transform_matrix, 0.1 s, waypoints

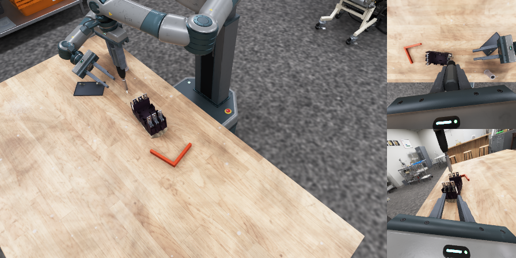R 615 3 135, -21 93 -29, 91 8 -41, 36. L 605 137 321, -1 1 -100, 13 -99 -1, 29. Base. Camera 1005 968 1083, -41 -42 -81, -72 70 0
right matrix: 0.357 0.909 -0.214 0.615 0.347 0.084 0.934 0.003 0.867 -0.408 -0.285 0.135; gripper: 0.036
left matrix: 0.991 0.133 -0.013 0.605 0.133 -0.991 0.010 0.137 -0.011 -0.012 -1.000 0.321; gripper: 0.029
base: 0.000 0.000 0.000

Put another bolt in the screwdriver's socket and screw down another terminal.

right matrix: 0.724 0.666 -0.180 0.612 0.507 -0.336 0.794 -0.032 0.468 -0.666 -0.581 0.119
left matrix: 0.997 -0.080 -0.012 0.610 -0.079 -0.996 0.043 0.229 -0.015 -0.041 -0.999 0.302; gripper: 0.000
base: 0.000 -0.001 0.000
